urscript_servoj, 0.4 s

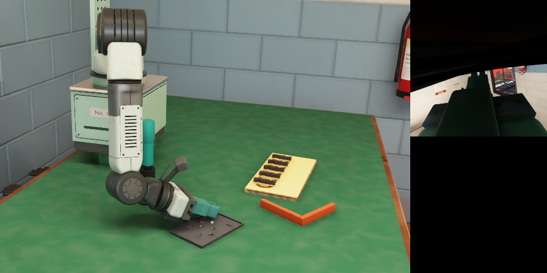R joints 65 77 0 91 72 70 12, 356 -330 27, 72 56 -40, -61 79 0, 6. Camera 577 -1385 552, -21 93 -31, 97 24 4
servoj([1.1360, 1.3421, -0.0074, 1.5944, 1.2625, 1.2162, 0.2126])
rq_move(239)

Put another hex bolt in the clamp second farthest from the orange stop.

servoj([1.0254, 1.1831, 0.0021, 1.7911, 1.2931, 1.0758, 0.1840])
rq_move(236)
